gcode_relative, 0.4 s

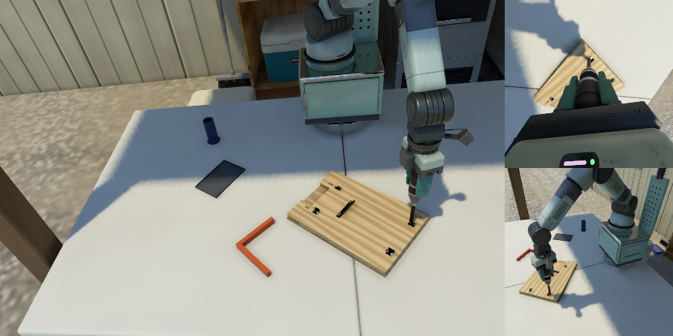R 503 154 922, 0 0 -100, 96 30 0, 36. Camera 1205 -51 1654, -72 -19 -67, -10 98 -16

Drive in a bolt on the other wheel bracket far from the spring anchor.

G91 G1 X7.9 Y-6.3 Z15.0 A0.0 B0.0 C0.0 S0.0
